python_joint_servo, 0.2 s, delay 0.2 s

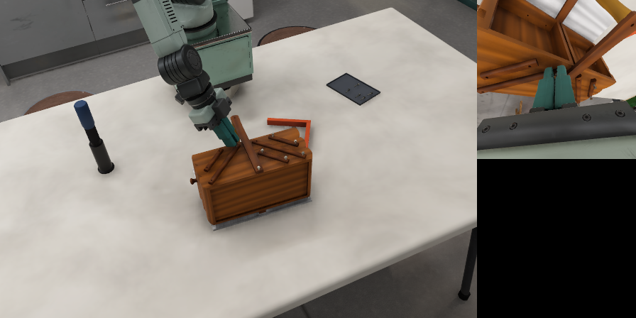R joints 43 40 30 117 16 19 -74, 461 -93 180, 27 34 -90, -63 77 10, 6. Camera 1240 -337 920, -67 22 -70, 39 92 -8
arm.servo_j([0.750, 0.699, 0.528, 2.047, 0.279, 0.332, -1.284])
arm.gripper.move(0.006)

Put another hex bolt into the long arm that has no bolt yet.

arm.servo_j([0.749, 0.710, 0.527, 2.047, 0.277, 0.322, -1.286])
arm.gripper.move(0.000)
